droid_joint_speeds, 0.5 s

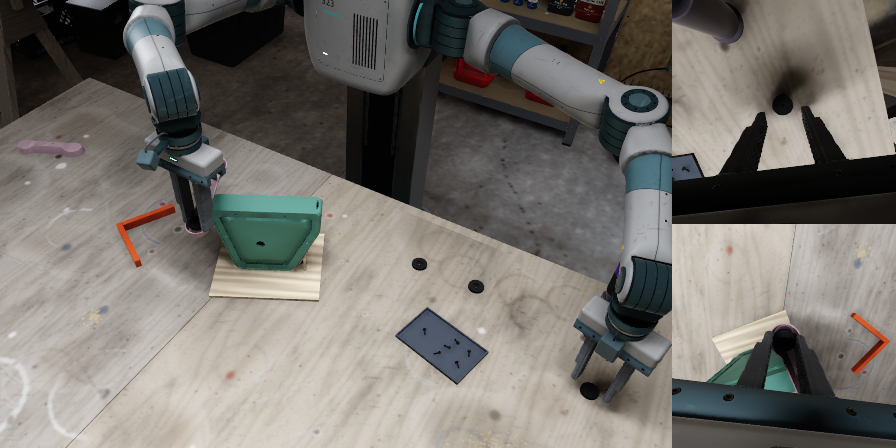R joints 100 1 -91 54 -81 95 -126, 722 39 212, 0 0 -100, 0 -100 0, 31. L joints 93 72 -104 59 -83 80 151, 552 749 43, 0 0 -100, 26 97 0, 50. Torso joints 604. Base. Camera 1268 665 976, -61 -37 -70, -53 85 0

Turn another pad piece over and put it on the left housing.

[0.00, 0.00, 0.00, 0.00, 0.00, 0.00, 0.01, 0.65, 0.00, 0.01, 0.00, 0.01, 0.00, -0.01, 0.00, 0.61, 0.000, 0.000, 0.000, 0.000]
